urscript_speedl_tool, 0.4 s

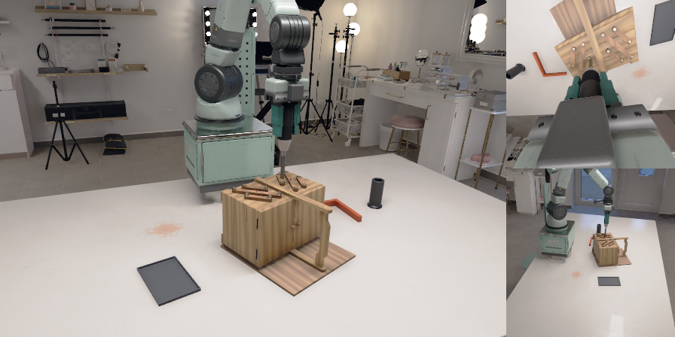R 82 238 901, 0 100 0, -87 0 -49, 35. Camera 549, 1 35 94, 100 -2 0

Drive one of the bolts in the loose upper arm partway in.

speedl(in_tool([0.051, 0.117, -0.007, 0.00, 0.00, 0.00]), a=5)
rq_move(255)
